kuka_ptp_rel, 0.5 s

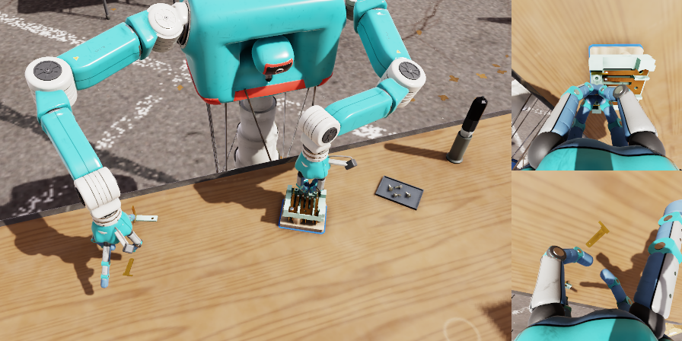R joints 59 77 -67 84 -89 75 -47, 481 -489 48, 0 0 -100, -41 -91 0, 19, tips 0 -16 111, 96 0 109, 0 17 111, -90 0 114. L joints 78 15 -64 76 -105 96 91, 455 -9 78, -4 1 -100, 95 30 -4, 0, tips 0 6 122, 5 0 123, 0 -6 122, -5 0 122. Torso joints 381. Base. Camera 1122 -371 922, -66 21 -72, 30 95 1

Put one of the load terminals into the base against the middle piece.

R: GRIP(19.1)
L: PTP_REL {A1 -0.46, A2 -0.12, A3 -0.40, A4 -0.17, A5 -0.39, A6 -0.52, A7 -0.12}
L: SET_middle({middle_x 0.0, middle_y 0.0, middle_z 1.0})
